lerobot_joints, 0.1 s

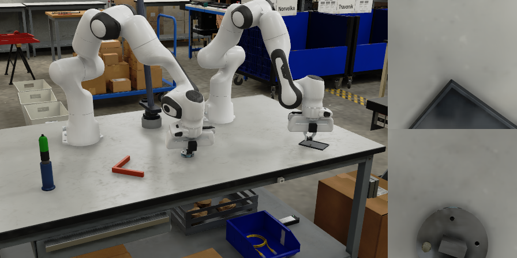R joints 22 33 17 123 9 38 -138, 443 -7 29, -32 8 -95, 21 98 1, 6. L joints 1 31 -20 131 29 22 -69, 534 557 28, 0 0 -100, 44 90 0, 6. Camera 1992 -767 749, -84 42 -34, 45 89 1
{"right_j1.pos": 21.7, "right_j2.pos": 33.4, "right_j3.pos": 17.2, "right_j4.pos": 122.6, "right_j5.pos": 8.9, "right_j6.pos": 37.7, "right_j7.pos": -138.0, "right_grip.pos": 8, "left_j1.pos": 1.5, "left_j2.pos": 30.9, "left_j3.pos": -20.2, "left_j4.pos": 131.3, "left_j5.pos": 29.2, "left_j6.pos": 22.0, "left_j7.pos": -69.5, "left_grip.pos": 8}

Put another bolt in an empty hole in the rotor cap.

{"right_j1.pos": 21.7, "right_j2.pos": 33.4, "right_j3.pos": 17.2, "right_j4.pos": 122.6, "right_j5.pos": 8.8, "right_j6.pos": 37.7, "right_j7.pos": -138.0, "right_grip.pos": 0, "left_j1.pos": 2.0, "left_j2.pos": 32.0, "left_j3.pos": -20.2, "left_j4.pos": 129.7, "left_j5.pos": 28.9, "left_j6.pos": 22.7, "left_j7.pos": -68.4, "left_grip.pos": 0}
